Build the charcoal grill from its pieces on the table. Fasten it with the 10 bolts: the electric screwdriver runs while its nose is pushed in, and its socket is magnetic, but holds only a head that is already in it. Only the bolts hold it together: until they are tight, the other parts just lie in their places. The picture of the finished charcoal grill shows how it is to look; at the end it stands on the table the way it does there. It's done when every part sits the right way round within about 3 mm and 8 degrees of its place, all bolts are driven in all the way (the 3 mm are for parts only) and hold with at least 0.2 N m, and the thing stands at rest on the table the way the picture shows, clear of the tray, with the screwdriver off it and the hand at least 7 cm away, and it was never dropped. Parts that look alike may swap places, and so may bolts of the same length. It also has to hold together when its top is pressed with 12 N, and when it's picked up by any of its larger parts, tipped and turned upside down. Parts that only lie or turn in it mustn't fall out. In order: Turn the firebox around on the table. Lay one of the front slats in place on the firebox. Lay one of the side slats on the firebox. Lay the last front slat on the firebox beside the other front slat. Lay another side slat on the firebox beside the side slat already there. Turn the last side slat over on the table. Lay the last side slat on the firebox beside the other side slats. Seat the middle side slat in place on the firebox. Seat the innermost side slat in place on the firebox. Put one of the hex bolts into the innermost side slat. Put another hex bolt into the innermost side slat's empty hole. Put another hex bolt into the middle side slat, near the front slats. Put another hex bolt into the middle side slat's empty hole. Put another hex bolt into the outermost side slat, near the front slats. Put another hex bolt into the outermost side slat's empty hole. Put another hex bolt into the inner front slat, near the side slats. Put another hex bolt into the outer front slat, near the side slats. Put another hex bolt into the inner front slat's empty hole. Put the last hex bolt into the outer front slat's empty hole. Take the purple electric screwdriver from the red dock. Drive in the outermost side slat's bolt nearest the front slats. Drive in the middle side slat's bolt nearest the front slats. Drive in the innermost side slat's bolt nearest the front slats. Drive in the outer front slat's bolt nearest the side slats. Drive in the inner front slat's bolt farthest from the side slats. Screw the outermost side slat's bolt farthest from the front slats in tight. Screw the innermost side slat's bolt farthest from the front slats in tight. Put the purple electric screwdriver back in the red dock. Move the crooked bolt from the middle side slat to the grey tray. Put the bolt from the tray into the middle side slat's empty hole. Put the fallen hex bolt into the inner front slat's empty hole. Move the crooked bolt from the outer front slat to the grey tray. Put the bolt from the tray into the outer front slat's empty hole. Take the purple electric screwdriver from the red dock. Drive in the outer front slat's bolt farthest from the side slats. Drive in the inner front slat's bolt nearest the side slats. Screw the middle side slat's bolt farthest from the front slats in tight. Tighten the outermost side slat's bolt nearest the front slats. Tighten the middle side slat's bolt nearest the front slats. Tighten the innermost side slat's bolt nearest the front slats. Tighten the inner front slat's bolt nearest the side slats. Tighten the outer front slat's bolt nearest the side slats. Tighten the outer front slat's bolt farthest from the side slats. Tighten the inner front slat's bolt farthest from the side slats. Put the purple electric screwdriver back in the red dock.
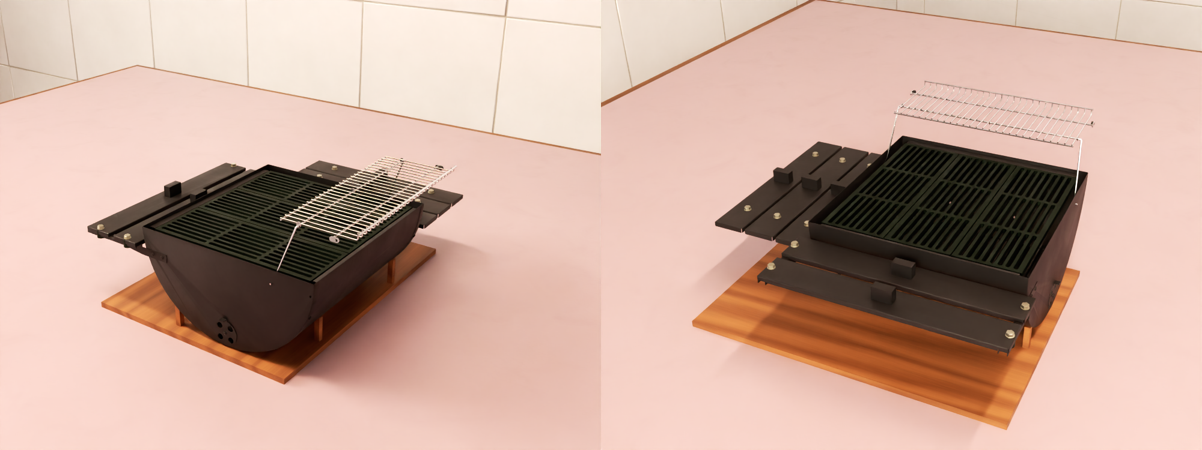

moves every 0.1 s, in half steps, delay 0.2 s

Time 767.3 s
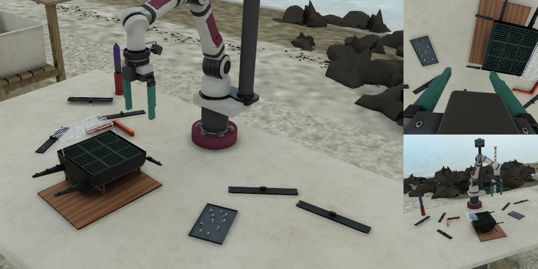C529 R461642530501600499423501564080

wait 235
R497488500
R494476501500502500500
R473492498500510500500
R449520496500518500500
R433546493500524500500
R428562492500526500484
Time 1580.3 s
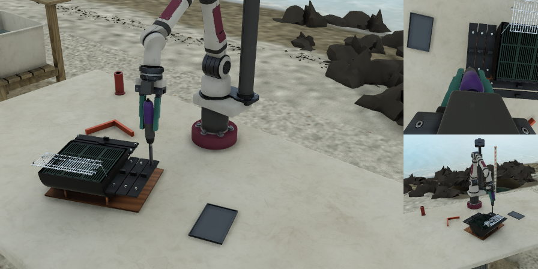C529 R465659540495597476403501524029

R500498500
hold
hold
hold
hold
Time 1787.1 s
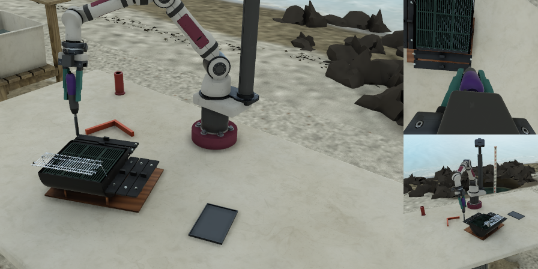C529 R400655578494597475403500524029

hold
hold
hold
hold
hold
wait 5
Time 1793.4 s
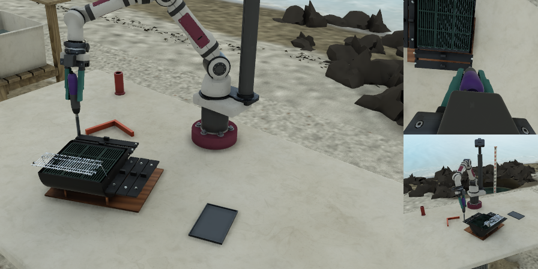C529 R401655579493596474403500524029

hold
hold
hold
hold
hold
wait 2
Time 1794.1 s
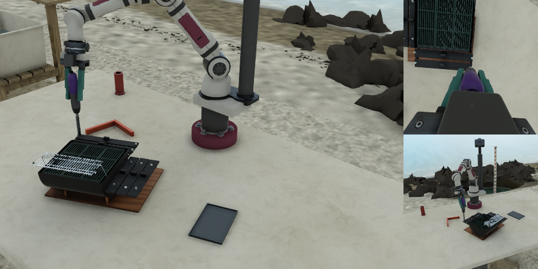C529 R401655579494596474403500524029

hold
hold
hold
hold
hold
hold
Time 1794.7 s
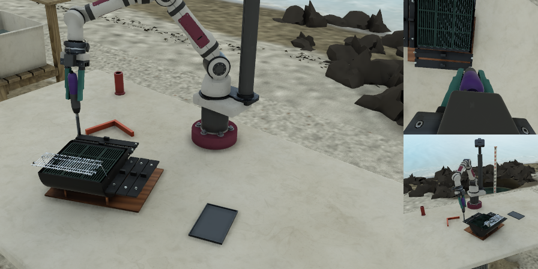C529 R401655579494596474403500524029

hold
hold
hold
hold
hold
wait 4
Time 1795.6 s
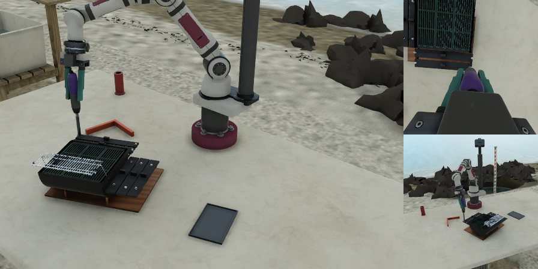C529 R401655579494596474403500524029

hold
hold
hold
hold
hold
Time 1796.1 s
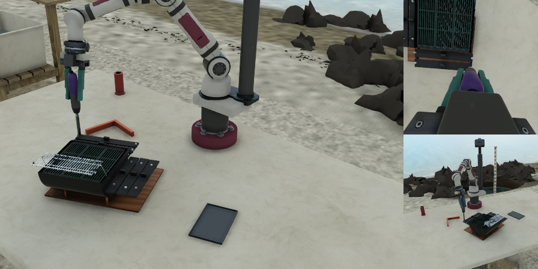C529 R401655579494596474403500524029

hold
hold
hold
hold
hold
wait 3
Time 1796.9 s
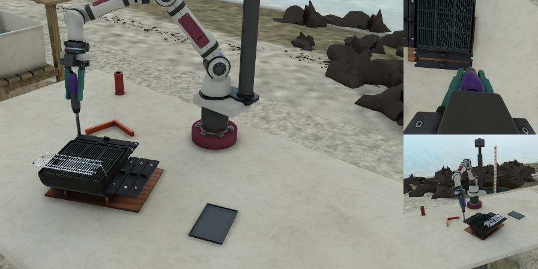C529 R401655579494596474403500524029

hold
hold
hold
hold
hold
hold
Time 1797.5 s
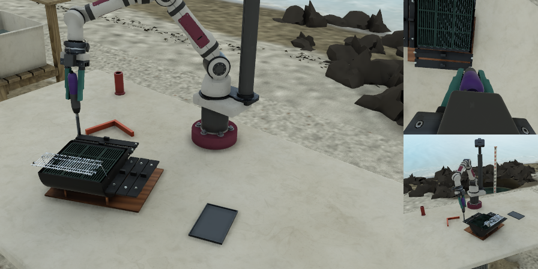C529 R401655579494596474403500524029

hold
hold
hold
hold
hold
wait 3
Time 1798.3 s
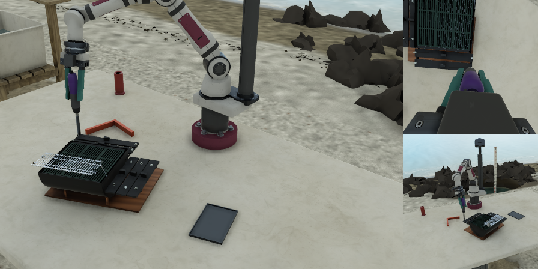C529 R401655579494596474403500524029

hold
hold
hold
hold
hold
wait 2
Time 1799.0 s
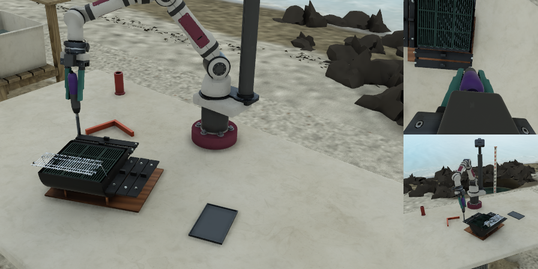C529 R401655579494596474403500524029

hold
hold
hold
hold
hold
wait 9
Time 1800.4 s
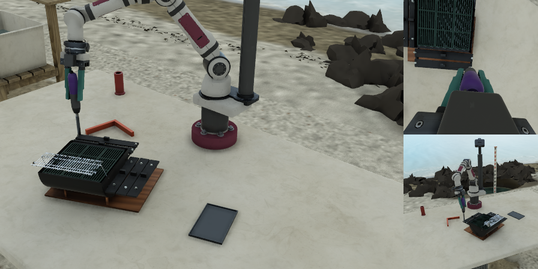C529 R401655579494596474403500524029

R498500499
hold
hold
R500498500
R500496500
R500494500
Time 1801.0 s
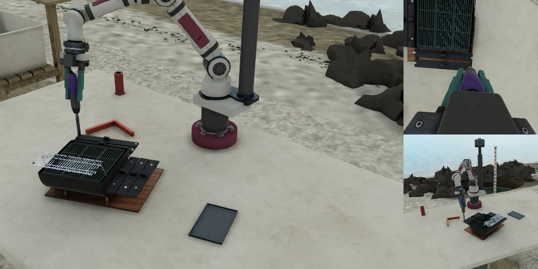C529 R401655579494597475403500524029

R500492500
hold
hold
hold
hold
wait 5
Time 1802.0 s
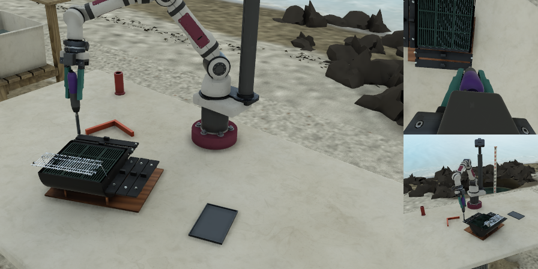C529 R401654579493597475403500524029

R500488500
R500474500
R500458500
R497452500
R492462501
R489478501500500497500
hold
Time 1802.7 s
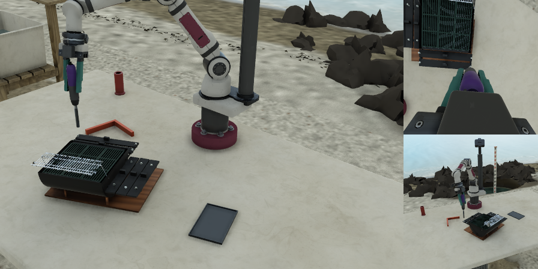C529 R401645579493597475403500524029

R497496500
R500498500
hold
hold
hold
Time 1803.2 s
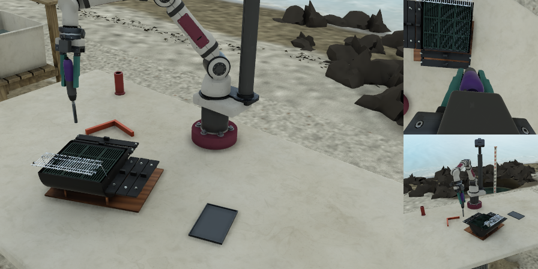C529 R400644579495597475403501524029

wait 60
R500500500
R500502500502500501500
R501504498
R503506497
R501506496
R501504496
R503512497
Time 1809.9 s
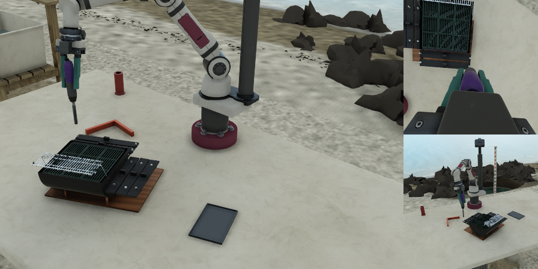C529 R400645579494597475403500524029

R503524497
R501528496
R501526498
R502522501
R499516502
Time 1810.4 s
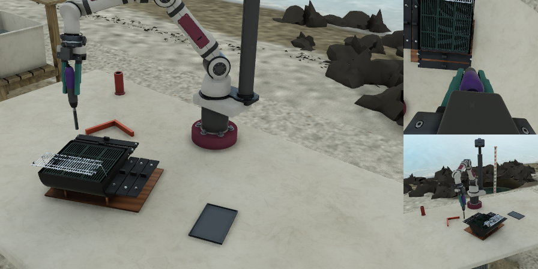C529 R400651578494597475403500524029

R499510502
hold
R500500500
hold
hold
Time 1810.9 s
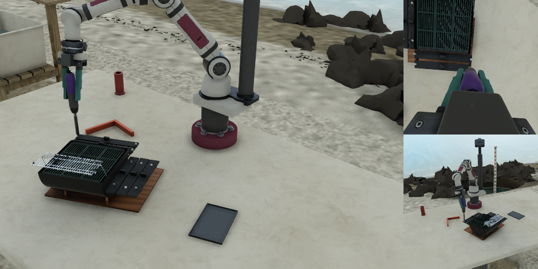C529 R400654578494597475403500524029

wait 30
R500500500
R500504500
R500504500
R503504500
R504502501
R506502502
R506502502
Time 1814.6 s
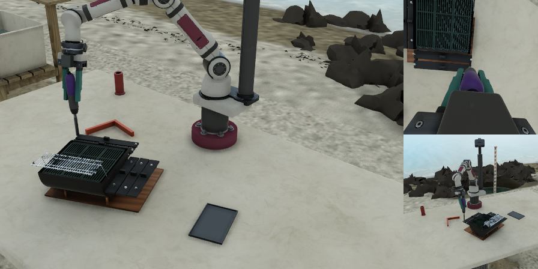C529 R400655578494597475403500524029

R506502502
R505502504
hold
hold
R500502503
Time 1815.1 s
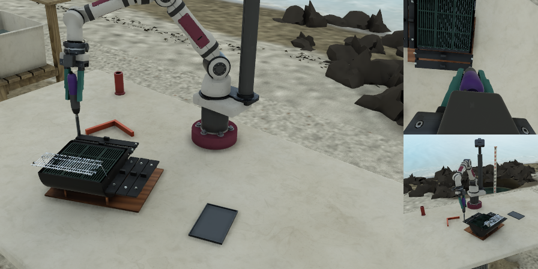C529 R401655578494597475403500524029

R502502504
R500502503
R500502503
hold
R499502502
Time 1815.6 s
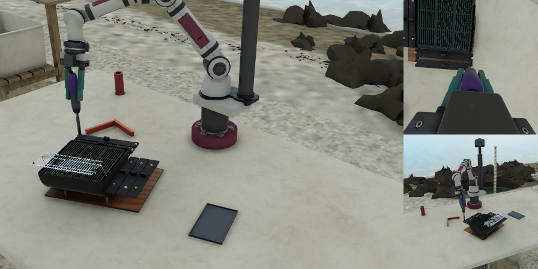C529 R402655579494597475403500524029

hold
hold
hold
hold
hold
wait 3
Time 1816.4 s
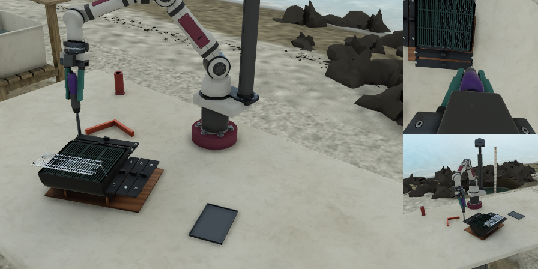C529 R401655579494597475403501524029

hold
hold
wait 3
R500502500
R501502498
hold
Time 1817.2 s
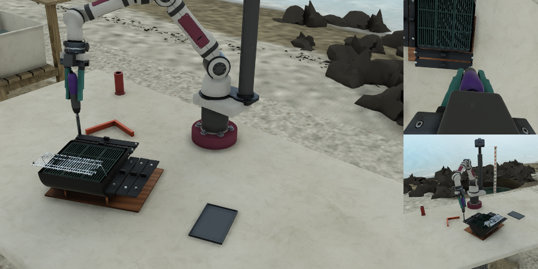C529 R401655579494597475403501524029

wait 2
R500500500
R500498500
R500496500
R500494500
R500494500
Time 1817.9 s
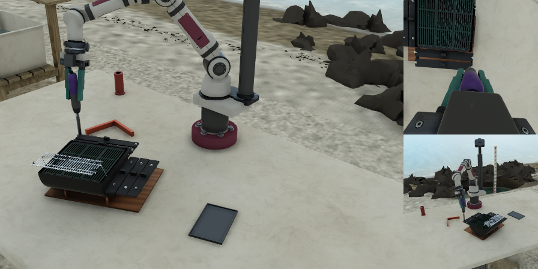C529 R402655579494597475403500524029

R500494500
hold
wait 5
R500496500
R500486500
R500472500
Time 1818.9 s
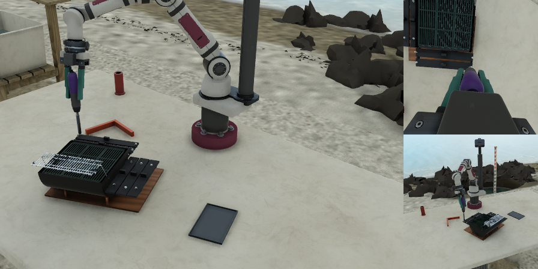C529 R402654579494597475403500524029

R497458500
R494452501
R491464498498500499500
R490480497
R493492499
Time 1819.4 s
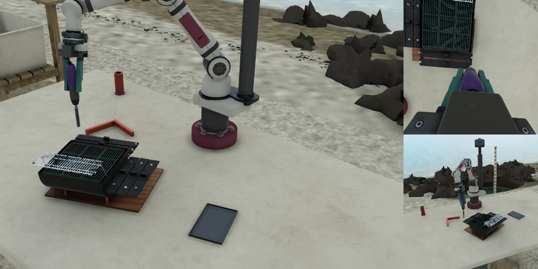C529 R401645579494597475403500524029

hold
hold
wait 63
R500498497
R495498481
R491496464
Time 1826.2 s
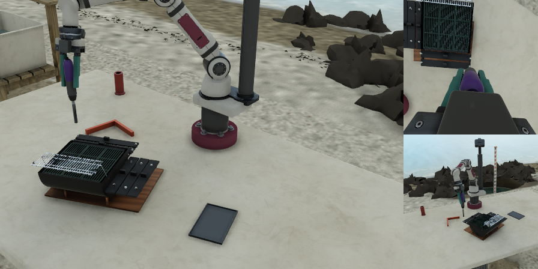C529 R400644579495597475403501524029

R492498460
R494500464
R495500481
R498498493
hold
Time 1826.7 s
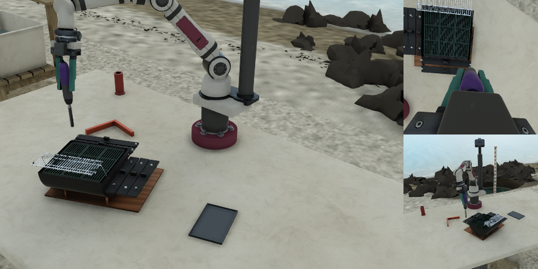C529 R398644570495597475403501524029

hold
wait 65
R500500500
R500504500497500500500
R500506500
R497508500
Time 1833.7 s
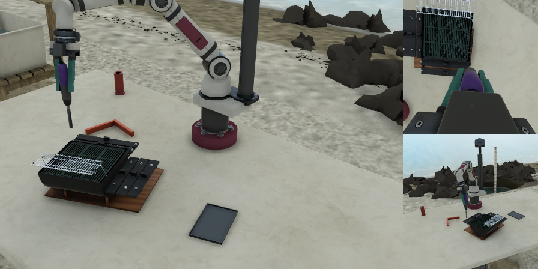C529 R398644570495596474403501524029

R494512501
R494520501
R497526500
R498528499
R500524500
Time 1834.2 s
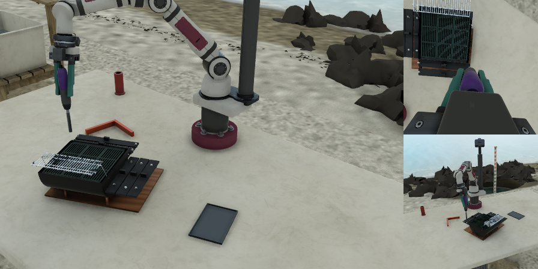C529 R397649570495596474403501524029

R500520500
R500512500
R500506500
R500502500
hold
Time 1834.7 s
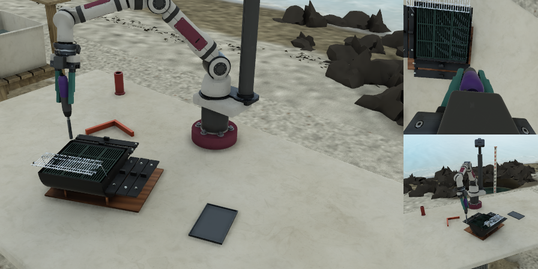C529 R397654570495596474403501524029

hold
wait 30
R500500500
R500504500
R500506500
hold
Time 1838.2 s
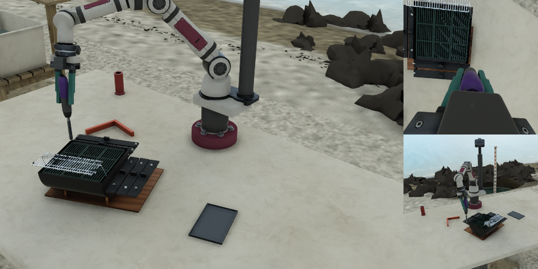C529 R397654570495596474403501524029

R502502501
hold
R501502498
R501502498
R503502500
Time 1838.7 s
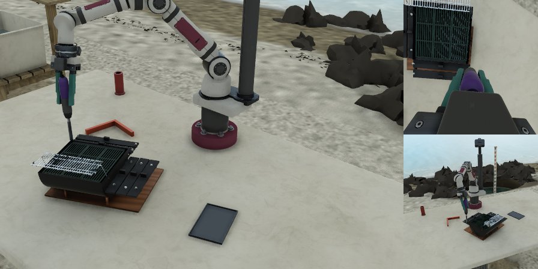C529 R397655570494596473403501524029

R503502500
R504502498
hold
hold
R501502498
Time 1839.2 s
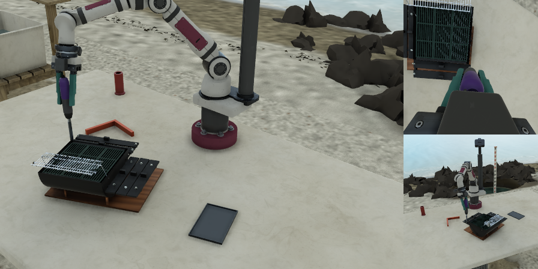C529 R398655570494596474403501524029

hold
hold
hold
hold
hold
hold
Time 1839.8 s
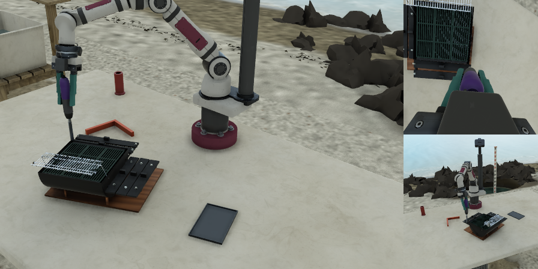C529 R398655570494596474403501524029

hold
hold
hold
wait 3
R500502500
R499502502
